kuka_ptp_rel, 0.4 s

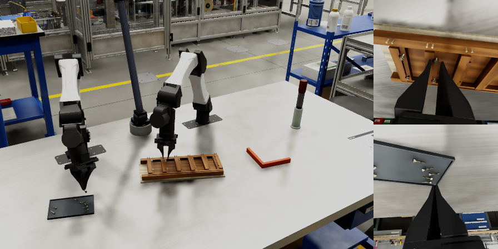R joints -18 -9 129 32 79 -25, 350 -379 58, 49 4 -87, -17 98 -5, 2. L joints 53 28 84 53 94 23, 305 -36 50, 20 -16 -97, 50 87 -4, 15. Camera 1417 -640 873, -75 47 -48, 52 85 2

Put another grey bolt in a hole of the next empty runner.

R: PTP_REL {A1 19.15, A2 -4.29, A3 0.63, A4 1.29, A5 6.73, A6 8.51}
R: GRIP(0.0)
L: PTP_REL {A1 -2.57, A2 -2.55, A3 0.13, A4 1.22, A5 -10.41, A6 2.20}
L: GRIP(18.0)
